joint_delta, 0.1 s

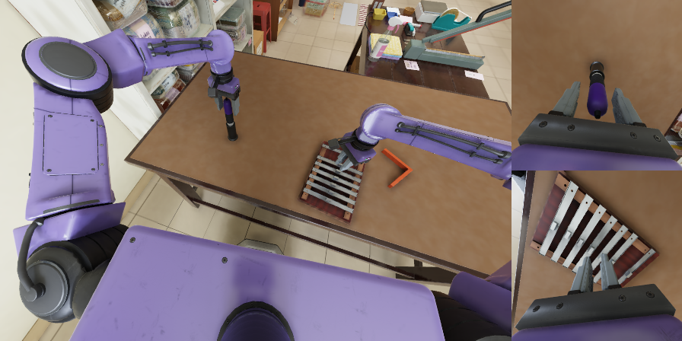R joints 113 53 57 109 -57 -85 136, 481 -231 113, 0 0 -100, 87 49 0, 19. L joints 117 26 47 70 -30 -86 40, 614 216 171, 0 0 -100, 24 97 0, 59. Torso joints 705. Base. Camera 114 12 642, 47 9 -88, 19 -98 0

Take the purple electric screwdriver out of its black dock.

L488500494506485526494500 B500500500
